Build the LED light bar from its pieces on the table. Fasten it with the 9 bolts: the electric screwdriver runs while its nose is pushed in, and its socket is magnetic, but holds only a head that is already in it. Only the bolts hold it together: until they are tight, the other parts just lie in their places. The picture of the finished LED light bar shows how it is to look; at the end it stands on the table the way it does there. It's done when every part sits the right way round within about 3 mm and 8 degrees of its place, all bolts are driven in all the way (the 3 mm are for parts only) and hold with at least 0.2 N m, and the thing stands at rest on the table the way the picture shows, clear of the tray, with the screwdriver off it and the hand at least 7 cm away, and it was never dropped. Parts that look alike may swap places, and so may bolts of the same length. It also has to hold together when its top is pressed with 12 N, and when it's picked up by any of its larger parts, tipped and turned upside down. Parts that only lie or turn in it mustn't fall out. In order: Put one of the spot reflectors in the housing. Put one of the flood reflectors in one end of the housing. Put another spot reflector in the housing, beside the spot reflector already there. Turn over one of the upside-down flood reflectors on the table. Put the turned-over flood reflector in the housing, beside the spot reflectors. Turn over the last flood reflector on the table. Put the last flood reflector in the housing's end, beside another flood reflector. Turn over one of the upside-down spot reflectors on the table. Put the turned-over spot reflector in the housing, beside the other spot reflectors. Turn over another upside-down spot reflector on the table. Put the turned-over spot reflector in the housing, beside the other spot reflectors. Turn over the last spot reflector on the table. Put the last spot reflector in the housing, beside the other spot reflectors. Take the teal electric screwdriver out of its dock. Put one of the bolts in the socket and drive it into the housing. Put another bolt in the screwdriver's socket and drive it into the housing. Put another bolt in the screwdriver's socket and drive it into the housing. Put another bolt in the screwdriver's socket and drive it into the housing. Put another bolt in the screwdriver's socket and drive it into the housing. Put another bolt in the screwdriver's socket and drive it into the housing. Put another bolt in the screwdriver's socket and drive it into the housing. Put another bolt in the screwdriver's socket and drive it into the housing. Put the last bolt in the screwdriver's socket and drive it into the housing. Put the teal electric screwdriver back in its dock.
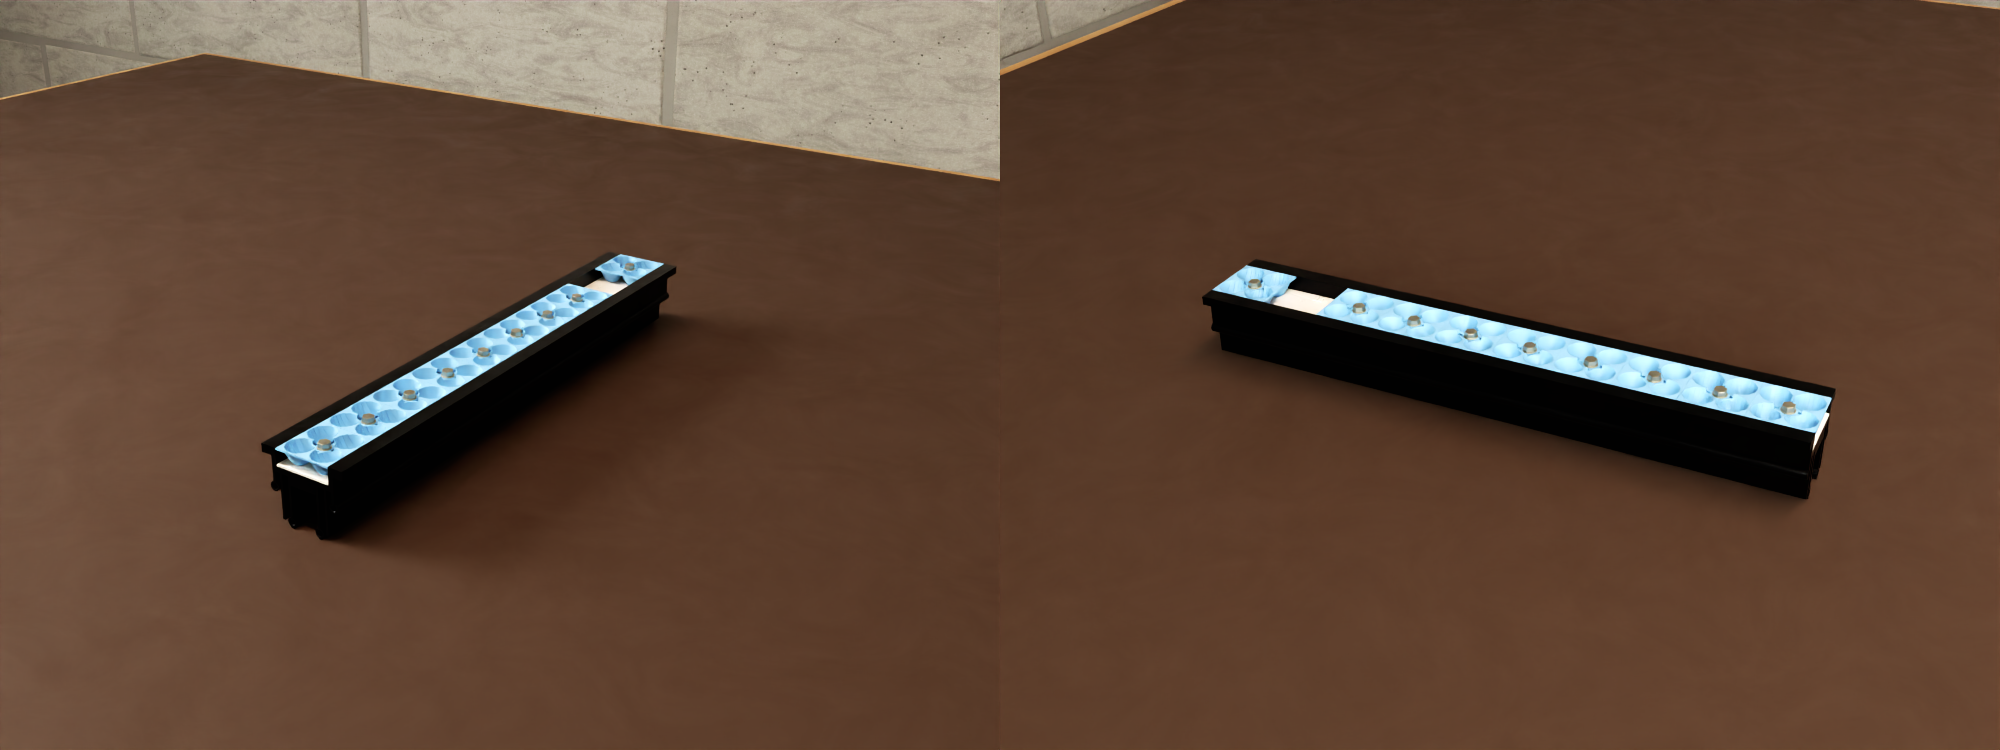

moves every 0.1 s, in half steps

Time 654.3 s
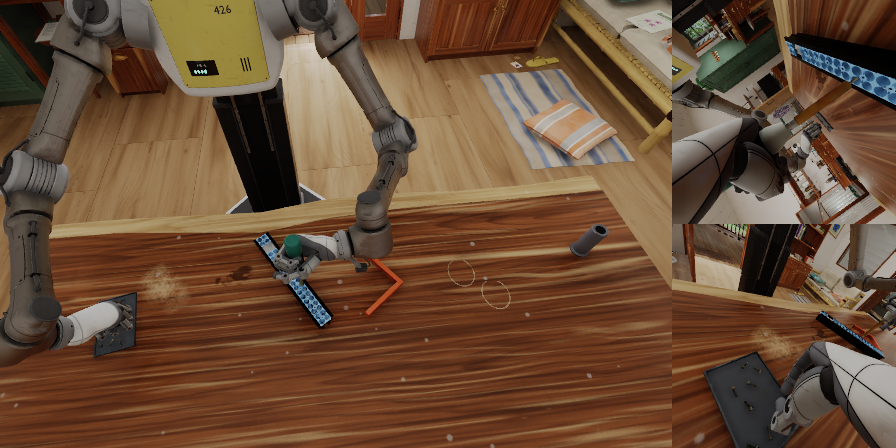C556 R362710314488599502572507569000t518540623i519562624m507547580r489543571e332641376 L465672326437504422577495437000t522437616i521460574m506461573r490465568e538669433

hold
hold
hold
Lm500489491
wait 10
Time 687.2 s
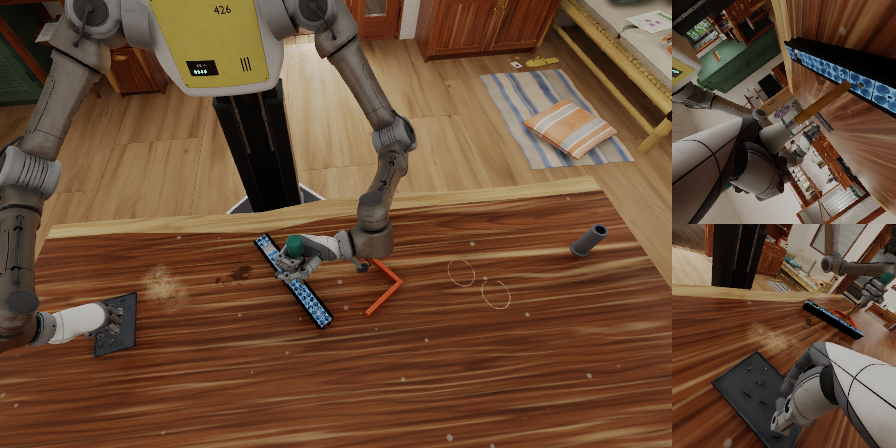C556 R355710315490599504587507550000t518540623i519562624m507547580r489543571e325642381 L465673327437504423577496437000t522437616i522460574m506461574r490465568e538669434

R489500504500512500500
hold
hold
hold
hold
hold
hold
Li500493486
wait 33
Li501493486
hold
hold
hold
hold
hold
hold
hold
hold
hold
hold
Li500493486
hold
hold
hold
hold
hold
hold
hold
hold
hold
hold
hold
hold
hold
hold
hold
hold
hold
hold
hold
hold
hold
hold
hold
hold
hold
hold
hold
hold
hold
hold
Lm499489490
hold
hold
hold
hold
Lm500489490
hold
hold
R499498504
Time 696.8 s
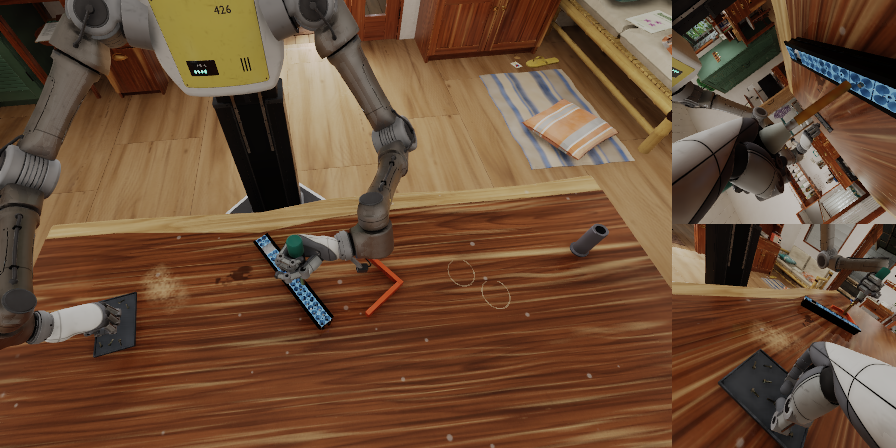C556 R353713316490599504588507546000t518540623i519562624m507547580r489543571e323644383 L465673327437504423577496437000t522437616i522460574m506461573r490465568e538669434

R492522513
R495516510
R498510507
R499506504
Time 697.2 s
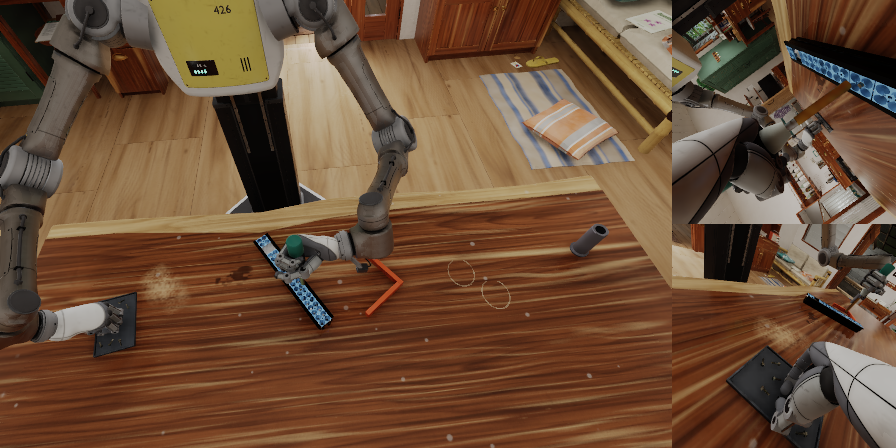C556 R351717318490599504589507545000t518540623i519562624m507547580r489543571e323645385 L465673327437504423577496437000t522437616i522460574m506461573r490465568e538669434

hold
R501498502
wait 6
R501500502
R501502502 Lm501489490
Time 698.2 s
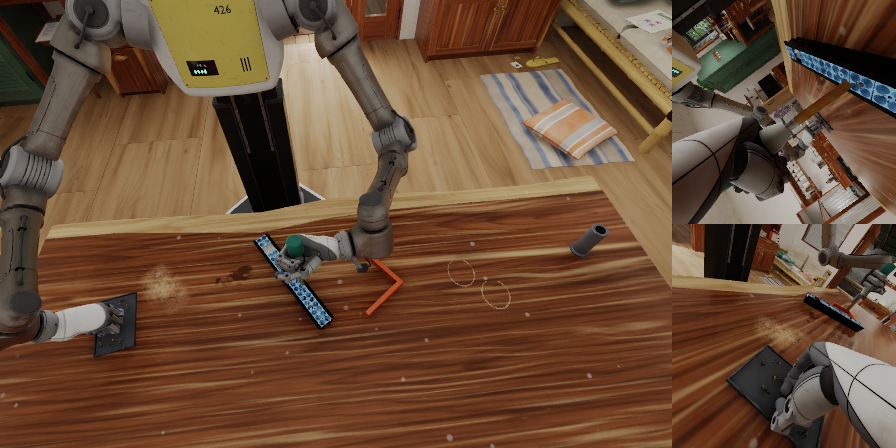C556 R351718318490599504589507545000t518540623i519562623m507547580r489543571e323645385 L465673327437504423577496437000t522437616i522460574m506461573r490465568e538669434

Ri500499501 Li500493486
Rt500502500i500499501
R499502503t501506500i500496501 Lm500489490
Ri500496501
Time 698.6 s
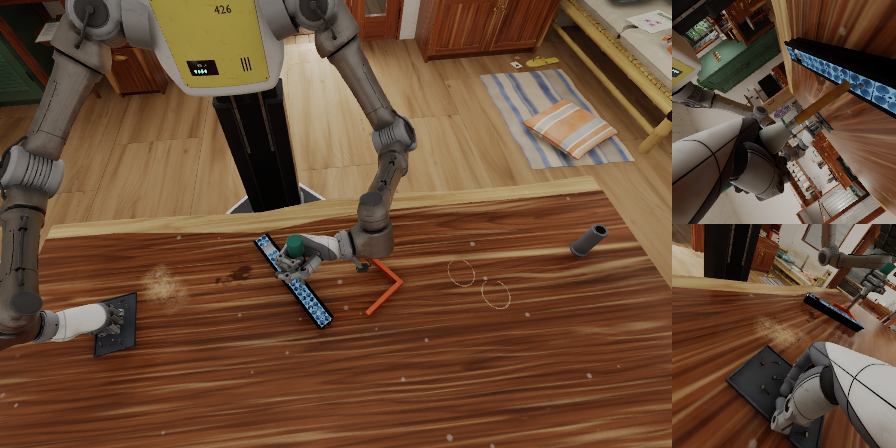C556 R352718318490599504589507545000t518541623i519560623m507547580r489543571e323646384 L465673327437504423577496437000t522437616i521460574m506461573r490465568e538669434

Rt501505500i501496501
Rt500503499i500499500
Rt500504498i500498498m500500497r500500497
hold
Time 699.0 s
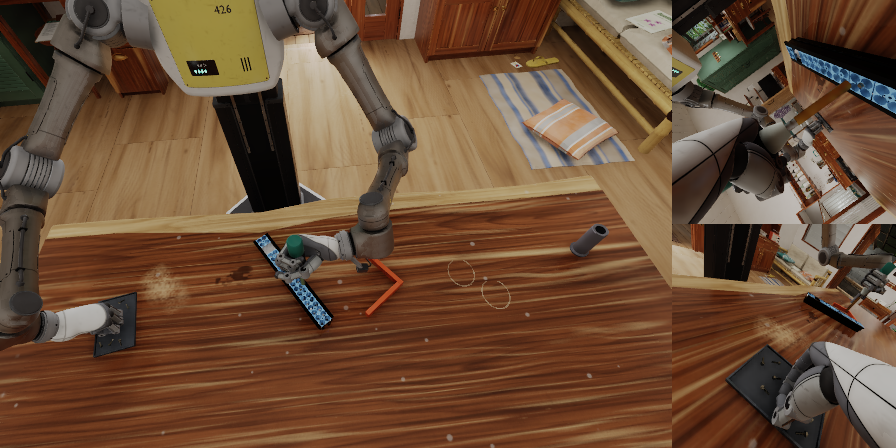C556 R352718318490599504589507545000t519545623i520557624m507547580r489543571e323646384 L465673327437504423577496437000t522437616i521460574m506461573r490465568e538669434

Rt501505499i501496499m500500496r500500497
Rm500500497r500500497 Lm499489490
Rm500500497r500500497
Rm500500497r500500497
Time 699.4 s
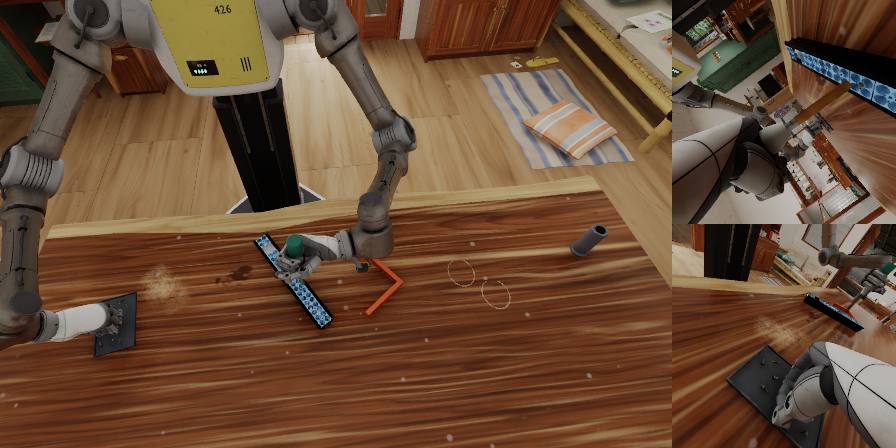C556 R352718318490599504589507545000t519545623i520557624m507547575r490544566e323646385 L465673327437504423577496437000t522437616i521460574m506461573r490465568e538669434

R499504503m500500497r500501498
hold
Rr500501499
hold
Re519516500
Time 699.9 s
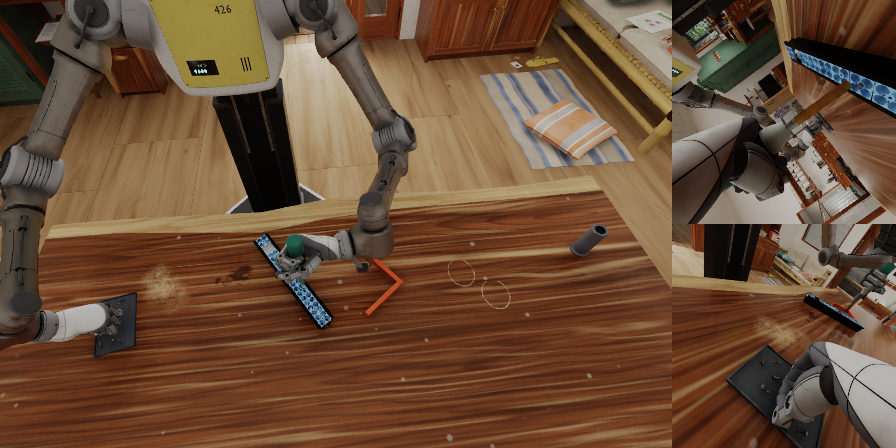C556 R352718318490599504589507545000t519546623i520557624m507547572r489545564e323645384 L465673327437504423577496437000t522437616i521460574m506461573r490465568e538669434

hold
Lm500489490
R501500504
R501494504
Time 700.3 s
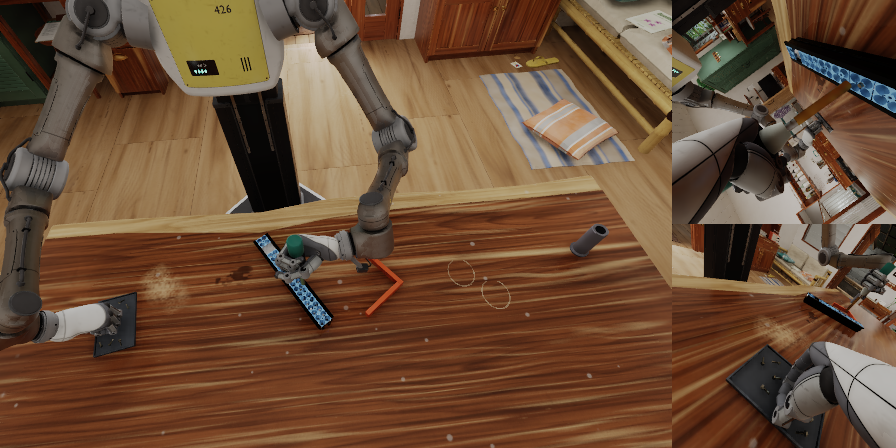C556 R352718318490599504589507545000t519545623i520557624m507547572r489545564e325647385 L465673327437504423577496437000t522437616i521460574m506461573r490465568e538669434

R499490504
R499484504i500496498
R501486504
R501492502
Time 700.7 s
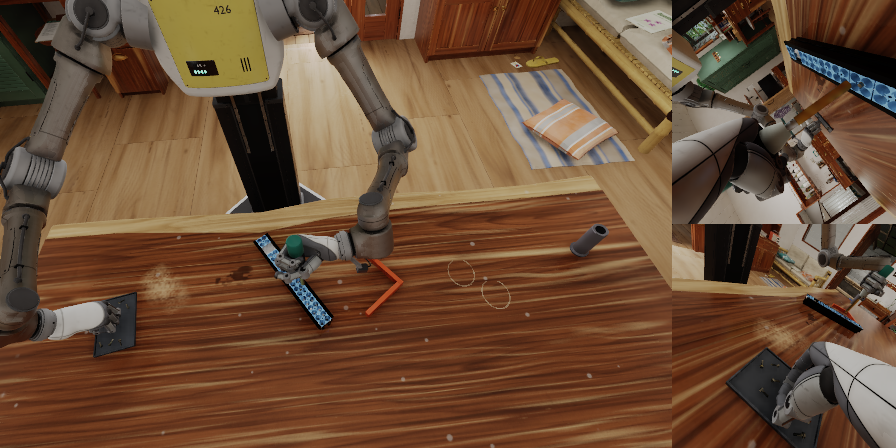C556 R352715318490599504589507545000t519546623i519557624m507547572r489545564e323647386 L465673327437504423577496437000t522437616i521460574m506461573r490465568e538669434

hold
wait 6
Lm501489491
hold
hold
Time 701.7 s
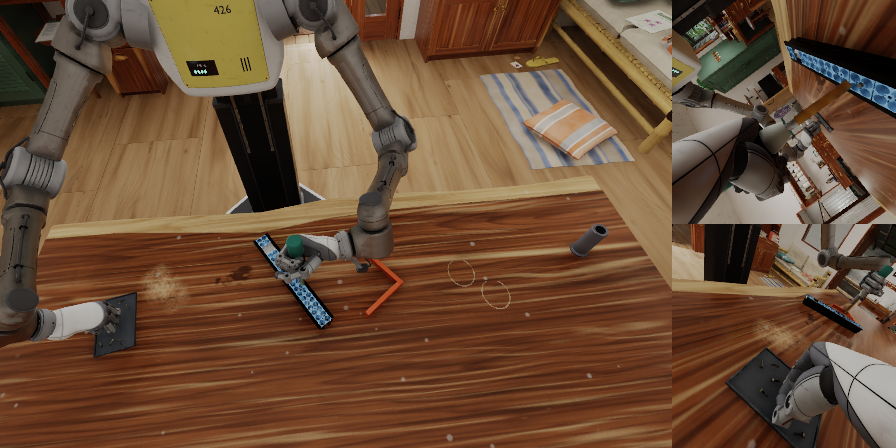C556 R351715318490599504589507545000t519546623i519557624m507547572r489545564e323647386 L465673327437504423577496437000t522437616i521460574m506461574r490465568e538669434

hold
Lm500489490
hold
hold
hold
hold
Li501494486m499489490
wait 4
Rt500504498
hold
Rt500504498
Rt500504498
Rt500504498 Lr500491490
R501496504t500504498
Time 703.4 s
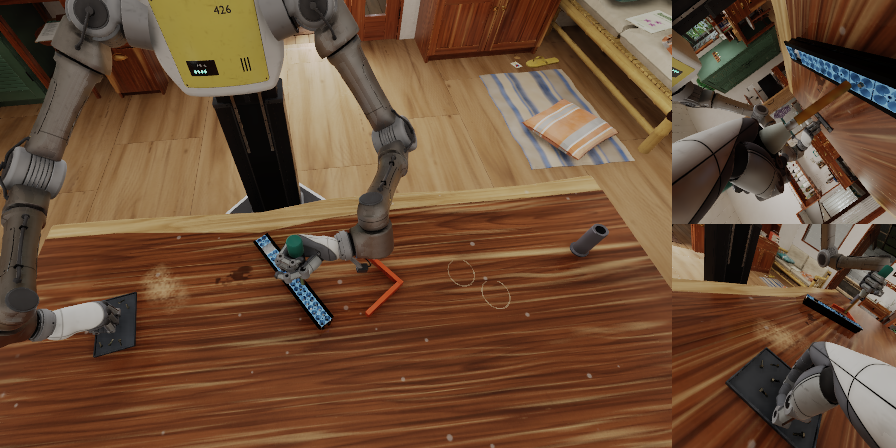C556 R351715318490599504589507545000t519545623i519557624m507547572r489545564e323647386 L465673327437504423577496437000t522437616i522460574m506461573r490465568e538669434

R504494507497500499500t500504498
R510494512492500496500t500504498
R517492515487500493500t500504498 Lm500489491
R523492520484500490500t500504498
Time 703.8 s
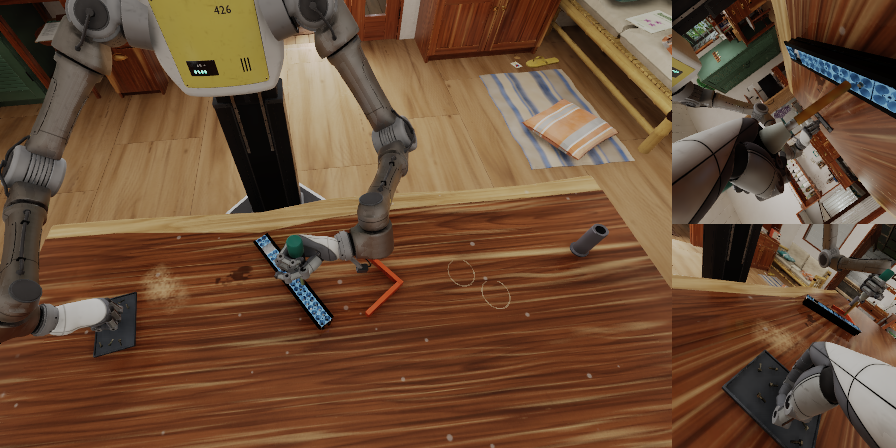C556 R354715319493600500589507545000t519545623i519557624m507547572r489545564e320649389 L465673327437504423577496437000t522437616i522460574m506461573r490465568e538669434

R526492523482500489500t500504498 Li500493486r499491490
R525492526482498489500t500504498
R524488524482498489500t500504498
R525488526482498489500t500504498 Lm500489490
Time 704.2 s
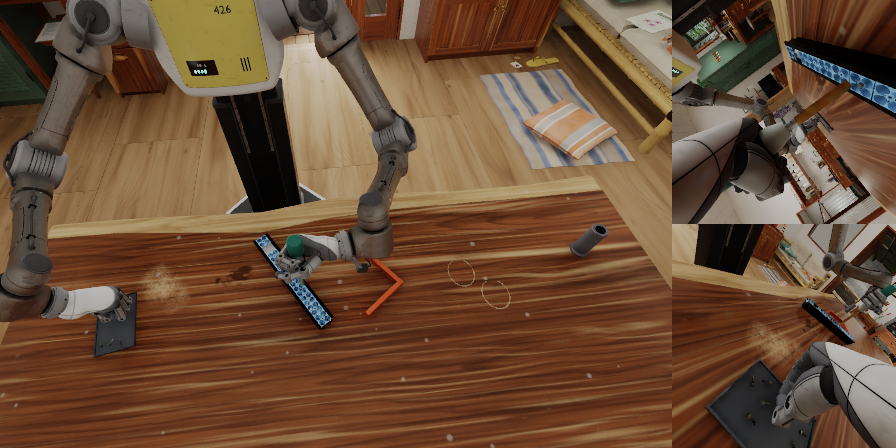C556 R359713323500599486589506545000t519545623i520556624m507547572r489545564e314653399 L465673327437504423577496437000t522437616i521460574m506461574r490465568e538669434

R525490526481500487500t500504498
R524490524481500487500t500504498
R524490522482498489500t500504498
R526490523482498489500t500504498
